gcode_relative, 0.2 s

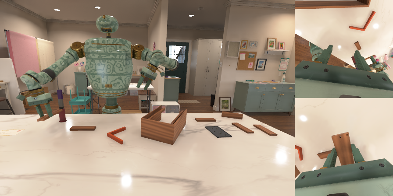R 515 -292 119, -1 22 -98, -20 -96 -21, 43. L 414 252 269, -2 -44 -90, 69 -66 30, 66. Base. Camera 1358 183 417, -97 11 -23, 10 99 2

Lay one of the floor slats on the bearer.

T1 G91 G1 X-16.0 Y33.3 Z17.1 A6.1 B4.7 C-12.5 S32.7
T2 G91 G1 X-2.2 Y-27.4 Z0.2 A-9.5 B5.9 C7.5 S66.0
